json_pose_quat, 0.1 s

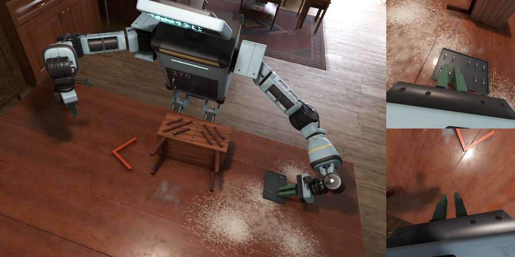R 524 -366 237, 0 0 -100, 67 74 -1, 18. L 449 534 28, 8 -76 -65, -99 -11 0, 12. Base. Camera 1159 258 1019, -67 -14 -73, -30 95 9
{"right": {"position": [0.524, -0.366, 0.237], "rotation": [0.001, -0.361, -0.933, 0.003], "gripper": 0.018}, "left": {"position": [0.449, 0.534, 0.028], "rotation": [0.282, 0.676, -0.606, 0.311], "gripper": 0.012}, "base": [0.000, 0.000, 0.000]}

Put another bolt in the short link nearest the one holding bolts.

{"right": {"position": [0.524, -0.366, 0.236]}, "left": {"position": [0.448, 0.534, 0.020], "rotation": [0.283, 0.674, -0.607, 0.311]}}
